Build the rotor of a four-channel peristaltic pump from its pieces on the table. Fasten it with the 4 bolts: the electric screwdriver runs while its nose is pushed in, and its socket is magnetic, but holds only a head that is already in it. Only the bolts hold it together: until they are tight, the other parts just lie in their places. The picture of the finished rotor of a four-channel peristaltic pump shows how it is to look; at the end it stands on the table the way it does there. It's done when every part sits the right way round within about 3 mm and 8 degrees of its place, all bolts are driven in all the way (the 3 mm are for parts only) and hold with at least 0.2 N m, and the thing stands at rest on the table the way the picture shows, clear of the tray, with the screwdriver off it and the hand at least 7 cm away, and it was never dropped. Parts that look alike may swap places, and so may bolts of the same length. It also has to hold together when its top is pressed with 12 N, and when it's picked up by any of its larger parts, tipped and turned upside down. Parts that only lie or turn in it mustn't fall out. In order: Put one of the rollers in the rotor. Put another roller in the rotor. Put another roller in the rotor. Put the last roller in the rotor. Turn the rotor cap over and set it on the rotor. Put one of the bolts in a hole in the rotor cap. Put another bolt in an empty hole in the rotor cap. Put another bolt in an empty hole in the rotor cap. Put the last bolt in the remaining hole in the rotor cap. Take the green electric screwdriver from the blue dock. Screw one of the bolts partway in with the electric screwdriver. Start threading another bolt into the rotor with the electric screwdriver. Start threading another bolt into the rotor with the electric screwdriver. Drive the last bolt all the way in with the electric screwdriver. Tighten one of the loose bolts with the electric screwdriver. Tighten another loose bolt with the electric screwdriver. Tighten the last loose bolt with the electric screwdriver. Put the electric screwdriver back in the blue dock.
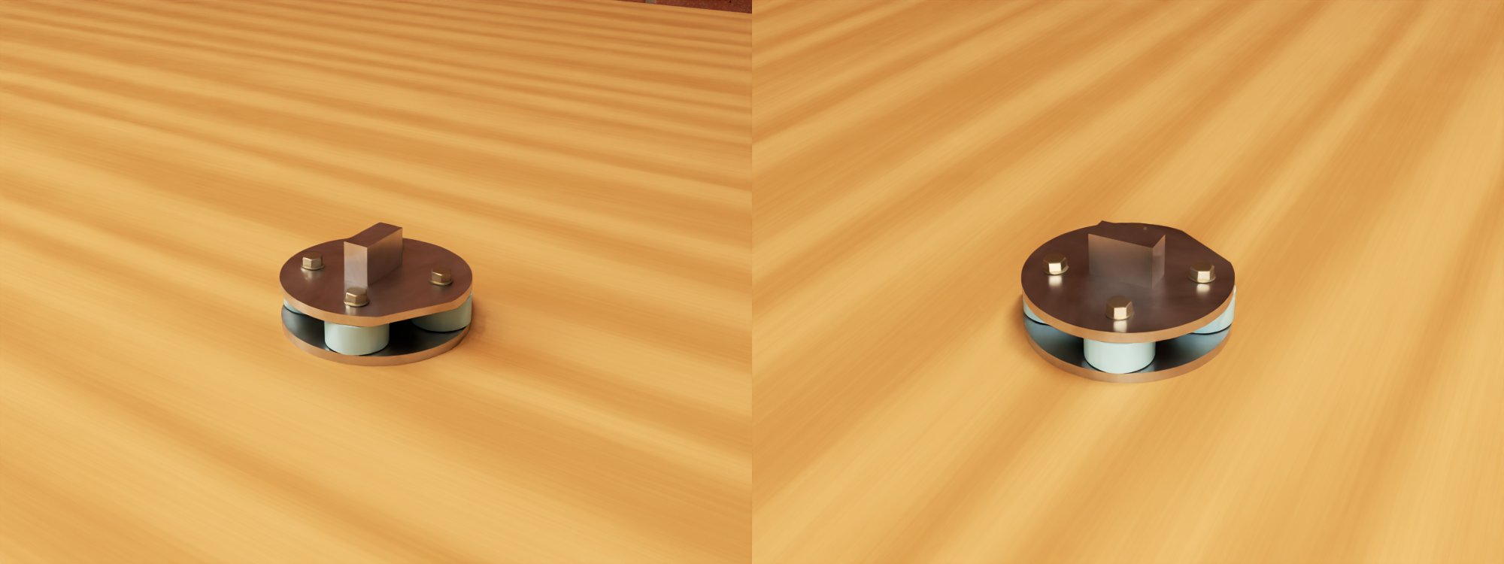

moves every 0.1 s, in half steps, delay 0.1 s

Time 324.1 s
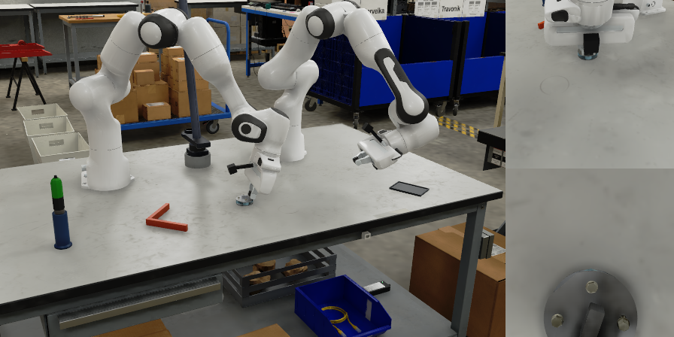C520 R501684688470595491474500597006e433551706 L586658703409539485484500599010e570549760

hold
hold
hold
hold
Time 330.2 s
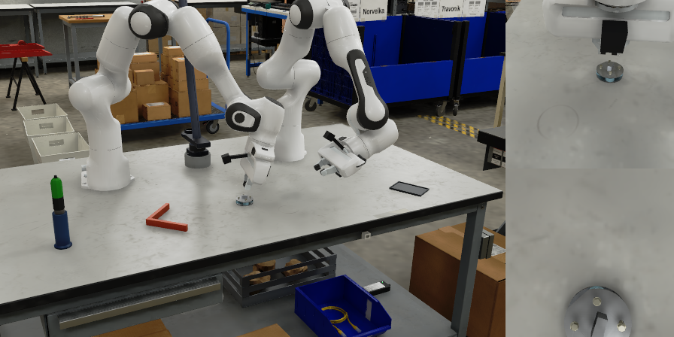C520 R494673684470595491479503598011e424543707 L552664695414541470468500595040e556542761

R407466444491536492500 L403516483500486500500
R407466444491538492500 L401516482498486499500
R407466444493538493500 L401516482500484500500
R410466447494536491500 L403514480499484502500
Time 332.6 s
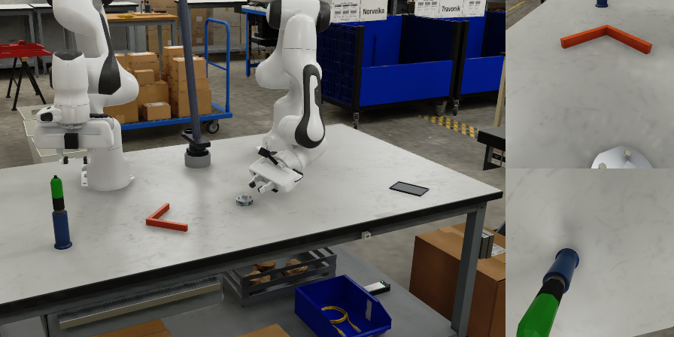C520 R381630615498600500599502510042e366524719 L503675684424540448444500583040e539544753

R466514479501514498500
R485520490
R497516498
hold
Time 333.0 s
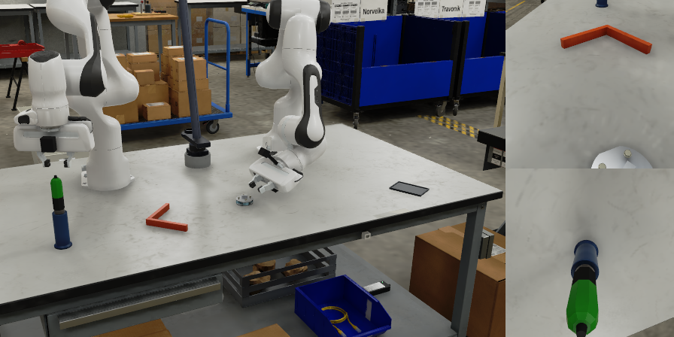C520 R373632609500600500600500498042e369524714 L503675684424540449444500583040e539544753

hold
hold
hold
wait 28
R498508499
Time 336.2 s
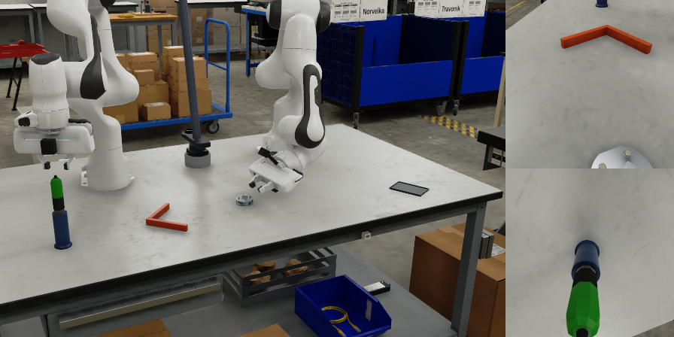C520 R373632609500600500600500498042e369524714 L503675684424540449444500583040e539544753

R496522495
R494532494500502500500
R494534494
R497532498
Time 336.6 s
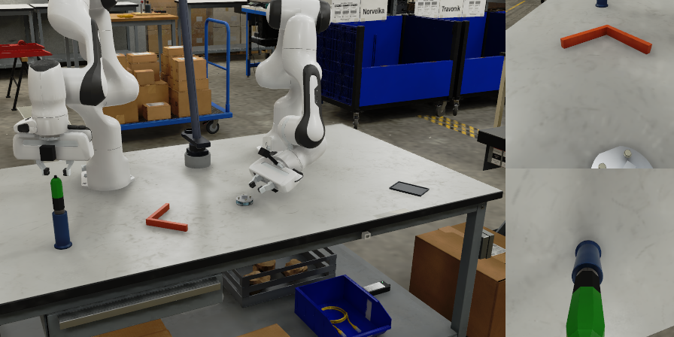C520 R372637608500600500600500497042e371525710 L503675684424540449444500583040e539544753

R498530499
R498524499
R498520499
R500516500
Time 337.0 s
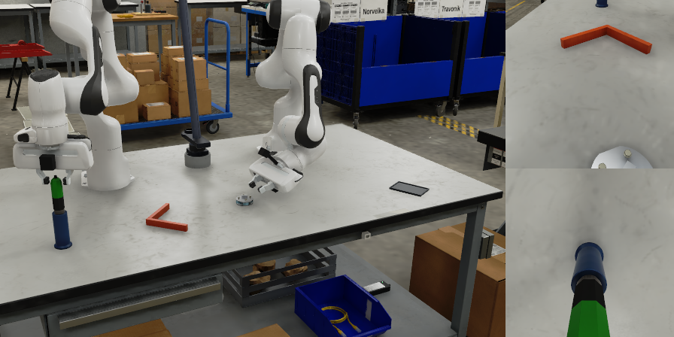C520 R372643608500600500600500497042e374526706 L503675684424540449444500583040e539544753

R500514500
R500508500
hold
R500500500
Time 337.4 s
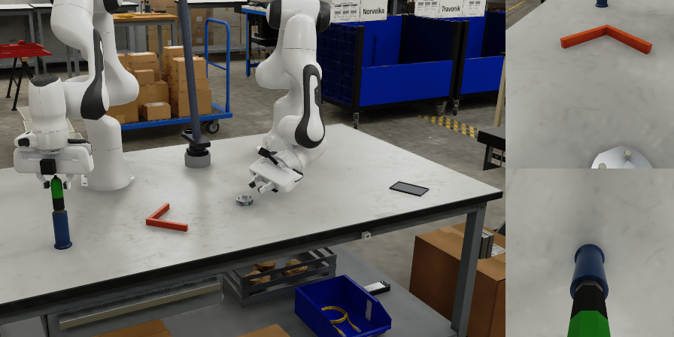C520 R372646608500600500600500497042e375526704 L503675684424540449444500583040e539544753

R500500500500500500460
R500500500500500500460
R500500500500500500460
R500500500500500500460
hold
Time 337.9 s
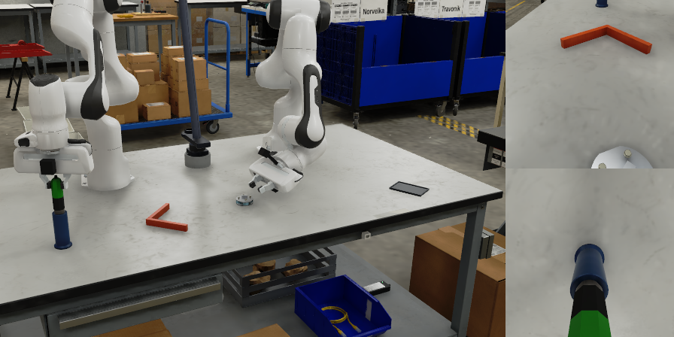C520 R372646608500600500600500497027e375526704 L503675684424540449444500583040e539544753

hold
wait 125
R500484500 L492502494
R500460500 L482506490
R499428497 L476508489
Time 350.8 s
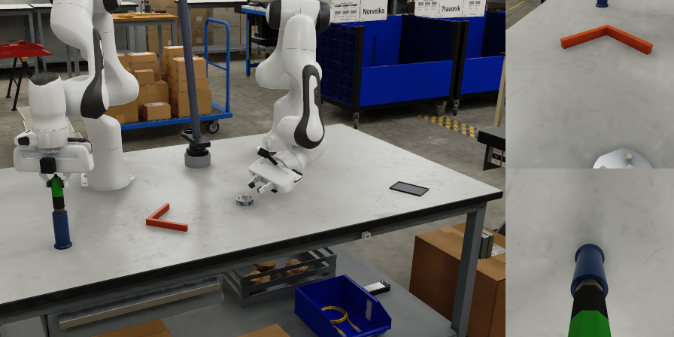C520 R372644608500600500600500497027e375526705 L502675683424540449444500583040e539545753

R501408498 L481510489
R500398500 L485510490
R501400503 L492512494
R518414512500504500500 L495510497e491510492
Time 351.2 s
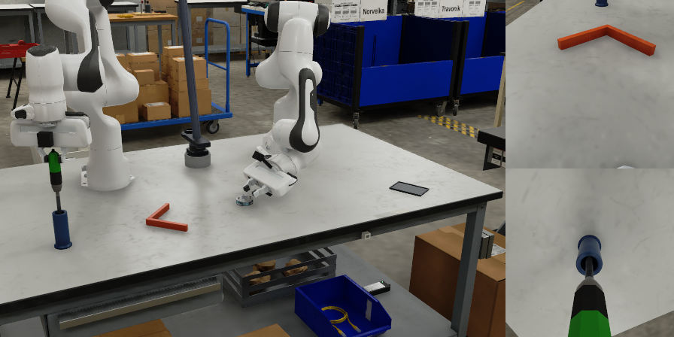C520 R372625608500600500600500497027e368524715 L498677681424540449444500583040e537547750

R541436525500508500500 L498510499
R562460540500510500500 L500506500
R580480549501514498500
R588494555501518498500 L500500500
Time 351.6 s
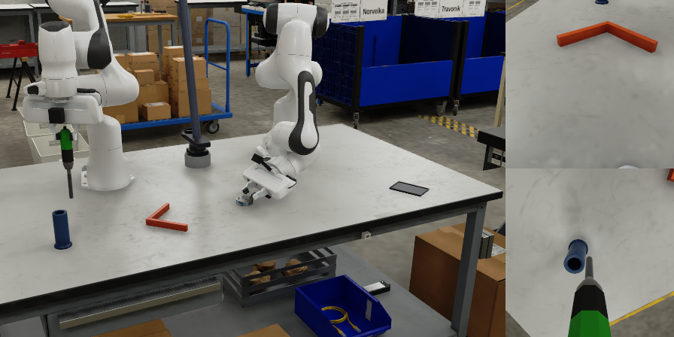C520 R382613614500600499600500490027e363524726 L498679681424540449444500583040e536548749

R590502556500518500500
R589506558500518500500
R588508559501518498500
R587512561501518498500
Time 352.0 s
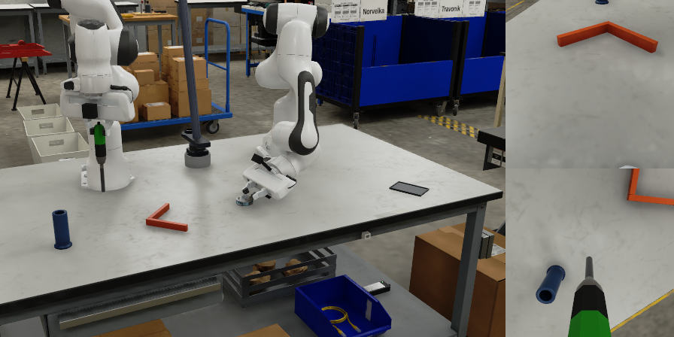C520 R401614627499600499597500476027e361525734 L498679681424540449444500583040e536548749

R587514561501518498500
R588514562501518498500
R588514559501518498500
R588516559500518500500
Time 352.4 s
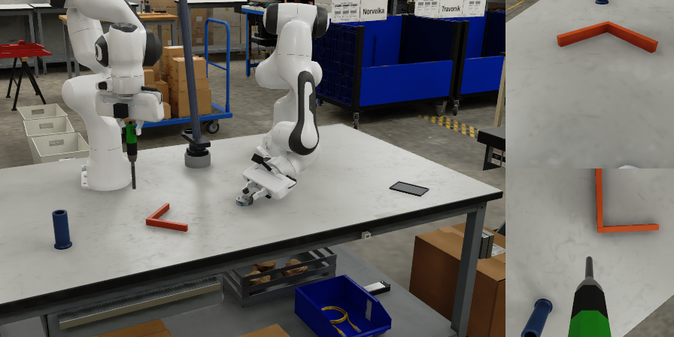C520 R419617640500600499592500462027e361525737 L498679681424540449444500583040e536548749

R589516558500518500500
R589516558501516498500
R589514558501518498500
R589514558501518498500
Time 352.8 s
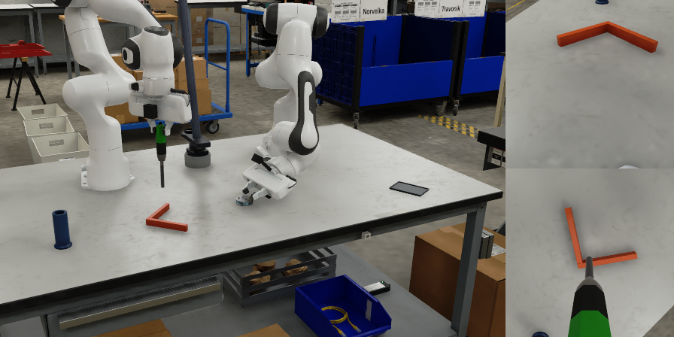C520 R438621653500600499586500450027e364525737 L498679681424540449444500583040e536548749

R589512558501518498500
R589514558501518498500
R590514556500518500500
R588514555500518500500
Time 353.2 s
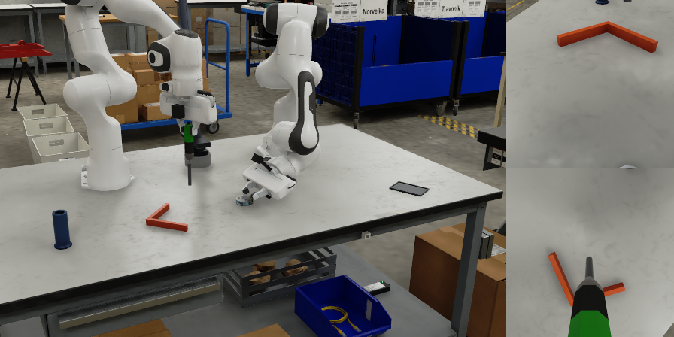C520 R456624666499600499578500437027e370524734 L498679681424540449444500583040e536548749

R589514558501518498500
R587516557501518498500
R587518557499516497500
R582522553499518497500
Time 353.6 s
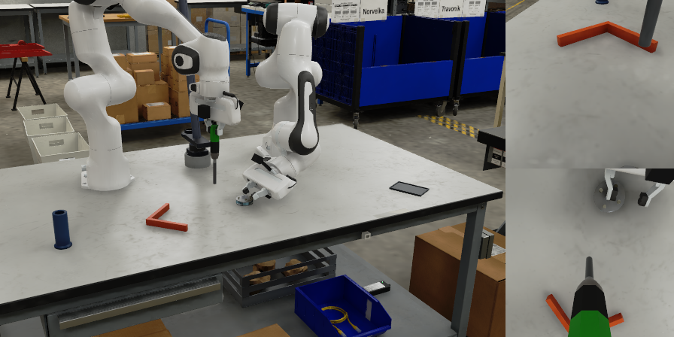C520 R475627678499600499568500427027e379523729 L498679681424540449444500583040e536548749

R576524552501518498500
R565526544501516498500
R554526534501514498500
R538522523501510498500
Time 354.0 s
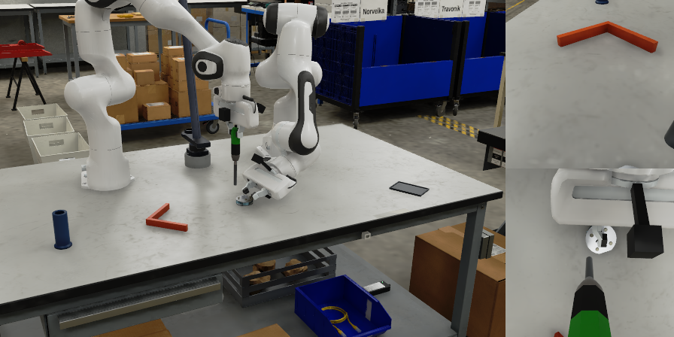C520 R489633689499600499558500419027e389525723 L498679681424540449444500583040e536548749

R524518514
R513510506
hold
R501498498
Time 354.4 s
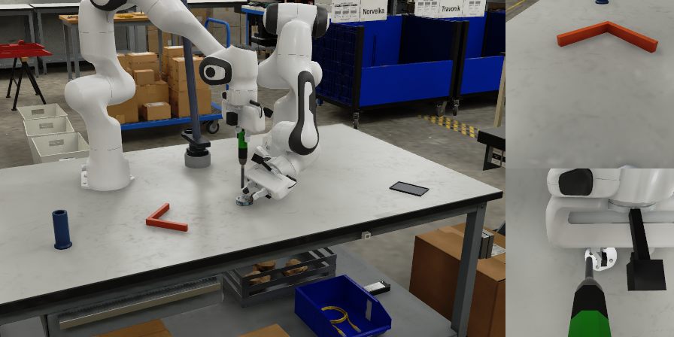C520 R494636692500600500556500417027e395526720 L498679681424540449444500583040e536548749

hold
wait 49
R500498500498500499500
hold
hold
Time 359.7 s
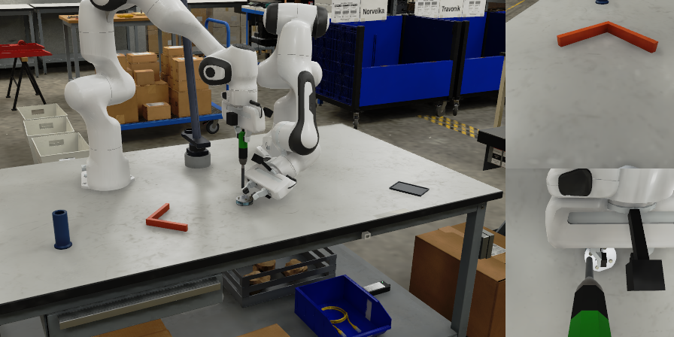C520 R494636692500600500556500417027e395526720 L498679681424540449444500583040e536548749

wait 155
R503506499
R507514497
R505518496
R502516497
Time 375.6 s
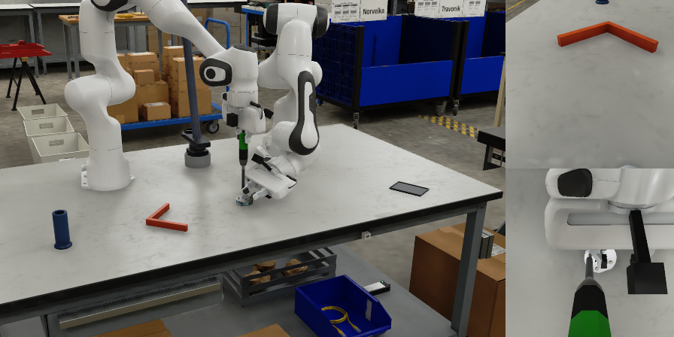C520 R494638692500600500556500417027e396526719 L498679681424540448444500583039e536548749

R499512497
R499510497
R501506498
R501504498
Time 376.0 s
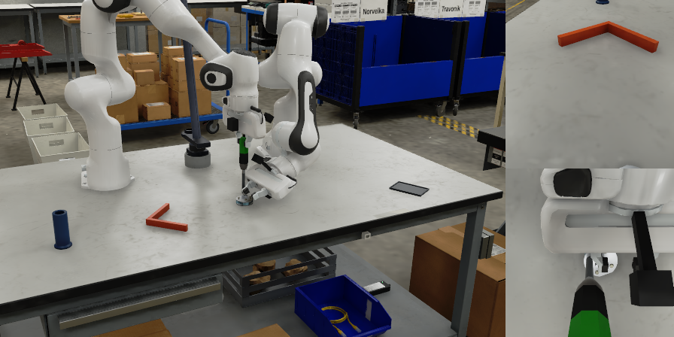C520 R494641691500600501556501417027e398527718 L498679680424540448444500583039e537548749

R501502498
R501502498
R500504500
R498504499
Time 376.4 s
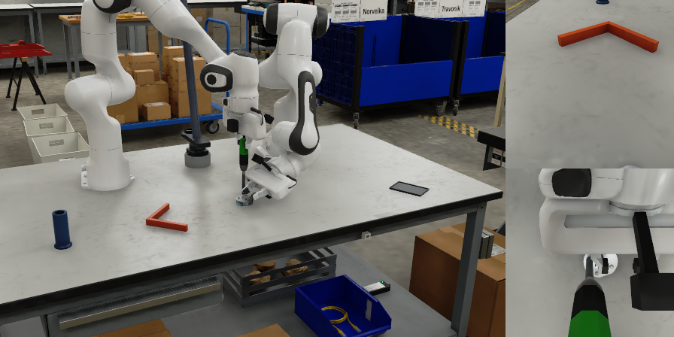C520 R494642691500600500556501417027e398527717 L498679680424540448444500583039e537548749

hold
R497502498
R496500499
R494500501
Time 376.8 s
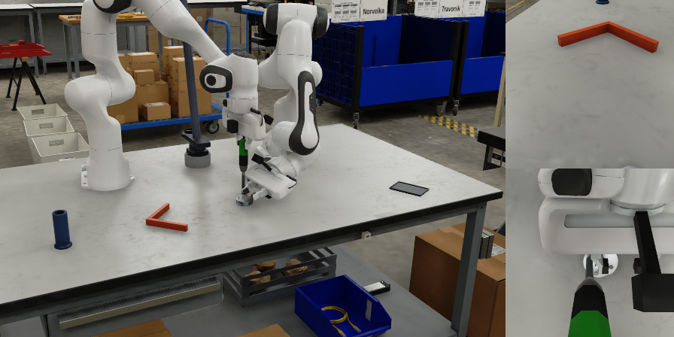C520 R494642691500600500556500417027e398527717 L498679680424540448444500583039e537548749

R497502501
R500502500
L500502500
R503506499 L500504500
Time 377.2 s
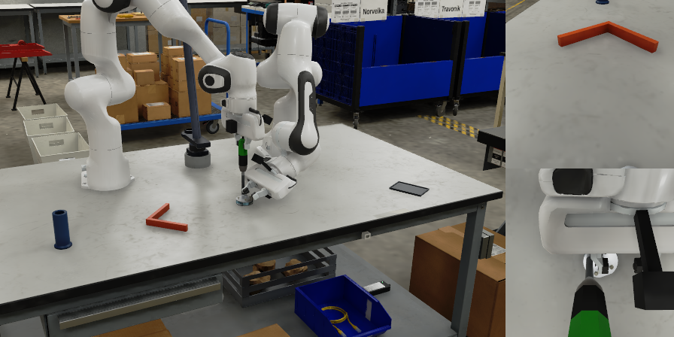C520 R494642692501600500556499417027e398527718 L498679681424540448444500583039e536548749

L499504502
R501506498 L499504502
R500508500 L499504502
hold
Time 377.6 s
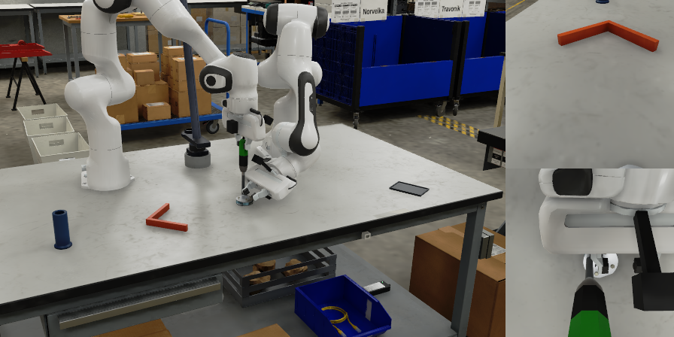C520 R494643692500600500556500417027e398527717 L498679680424540448444500583039e537549748

R498508499
hold
hold
L501504503
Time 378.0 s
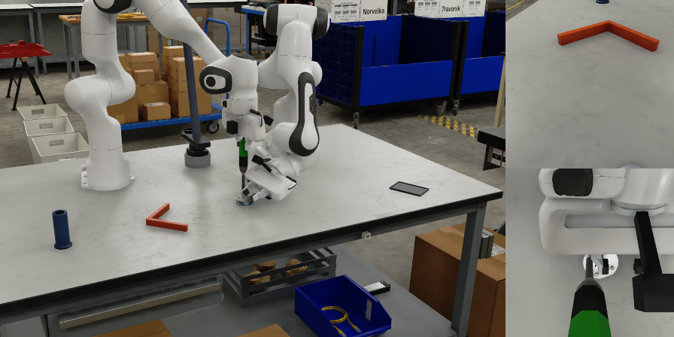C520 R494643691500600500556500417027e398527717 L498680680424539448444500583039e537549748

hold
hold
hold
L501502503498502499500
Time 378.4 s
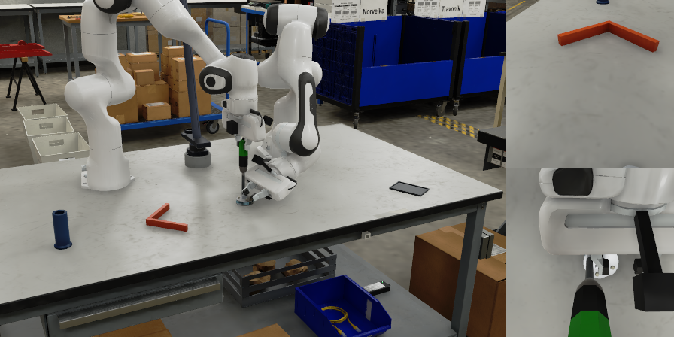C520 R494643692500600500556500417027e398527717 L498680680424539448444500583039e537549748

hold
hold
hold
L499504502
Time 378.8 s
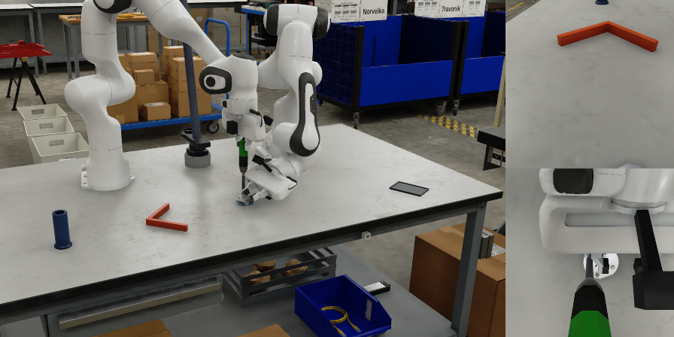C520 R494643691500600500556500417027e398527717 L498680680424539448444500583039e537549748

hold
hold
hold
hold
